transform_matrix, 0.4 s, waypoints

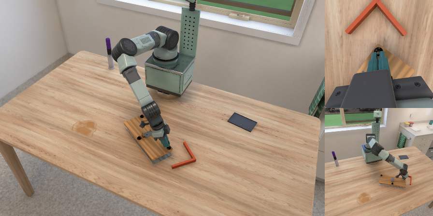R 499 218 82, -8 34 -94, 97 26 1, 6. Camera 1369 608 1160, -68 -32 -66, -44 90 1
matrix: -0.247 0.966 -0.079 0.499 0.904 0.259 0.340 0.218 0.348 0.012 -0.937 0.082; gripper: 0.006

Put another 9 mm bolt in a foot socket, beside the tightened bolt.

matrix: -0.247 0.966 -0.079 0.499 0.904 0.259 0.340 0.218 0.348 0.012 -0.937 0.077; gripper: 0.004
